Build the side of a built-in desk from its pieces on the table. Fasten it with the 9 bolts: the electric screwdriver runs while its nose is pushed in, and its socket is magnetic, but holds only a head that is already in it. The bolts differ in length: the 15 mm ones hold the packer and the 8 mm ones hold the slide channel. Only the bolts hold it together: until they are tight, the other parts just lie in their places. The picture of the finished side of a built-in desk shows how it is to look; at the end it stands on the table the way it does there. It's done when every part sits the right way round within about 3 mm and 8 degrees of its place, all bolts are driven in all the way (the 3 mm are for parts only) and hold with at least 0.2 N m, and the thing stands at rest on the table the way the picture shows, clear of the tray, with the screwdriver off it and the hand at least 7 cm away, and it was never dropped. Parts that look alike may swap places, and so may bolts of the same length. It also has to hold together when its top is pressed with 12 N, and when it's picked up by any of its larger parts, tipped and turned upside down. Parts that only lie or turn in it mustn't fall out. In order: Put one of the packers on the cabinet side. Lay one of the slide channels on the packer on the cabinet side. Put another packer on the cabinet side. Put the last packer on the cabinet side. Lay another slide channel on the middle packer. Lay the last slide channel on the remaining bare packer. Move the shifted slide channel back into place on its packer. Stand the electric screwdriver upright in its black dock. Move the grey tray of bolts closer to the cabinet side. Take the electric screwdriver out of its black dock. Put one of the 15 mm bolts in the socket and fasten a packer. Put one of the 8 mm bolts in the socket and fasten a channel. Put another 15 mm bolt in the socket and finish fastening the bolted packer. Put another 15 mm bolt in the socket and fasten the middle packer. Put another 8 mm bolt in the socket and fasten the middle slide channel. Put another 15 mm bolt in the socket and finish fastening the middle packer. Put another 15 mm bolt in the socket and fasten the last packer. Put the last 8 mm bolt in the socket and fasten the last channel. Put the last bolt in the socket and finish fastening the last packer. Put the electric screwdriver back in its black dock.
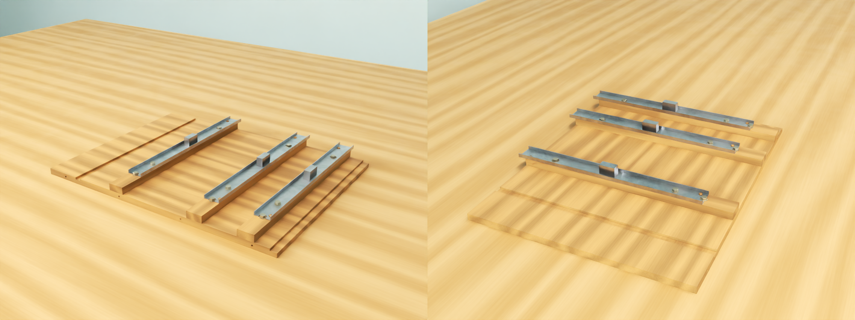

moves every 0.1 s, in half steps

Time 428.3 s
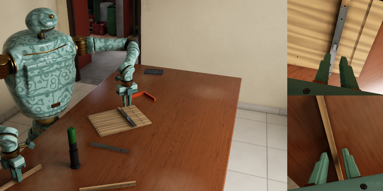C527 R365733503502600504577501437028e302657532 L480718634502600502590497543019e484645704

R500510500
R498506500
hold
hold
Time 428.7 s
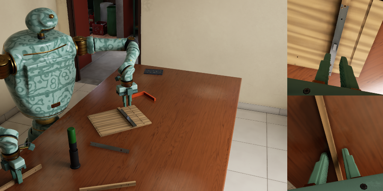C527 R365735502502600504577501437028e302658532 L480718634502600502590497543019e484645704

hold
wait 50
R500500500500500500472
L496498498
L490496494498498502505
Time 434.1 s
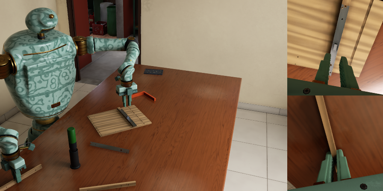C527 R365735502502600504577501437008e302658532 L479718633502600501590498544019e484645704

L482492490496496504500
L476490488494496506500
R500488502 L468488484492494506500
R500470502 L462488479492494508500
